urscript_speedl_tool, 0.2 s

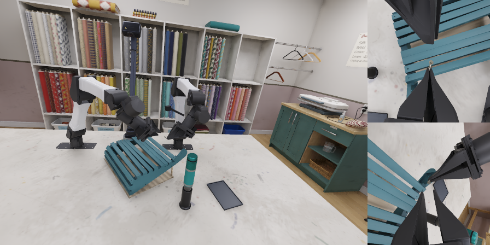R -85 341 694, 75 62 22, 63 -78 4, 16. L -33 370 710, -48 82 -30, -24 21 95, 1. Camera 556, 4 37 93, 99 -11 0

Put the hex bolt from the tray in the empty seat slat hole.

speedl(in_tool([-0.003, 0.007, 0.000, -0.02, -0.01, 0.01]), a=5) # right
rq_move(201) # right
speedl(in_tool([0.008, 0.001, -0.001, 0.00, 0.05, 0.04]), a=5) # left
rq_move(255) # left
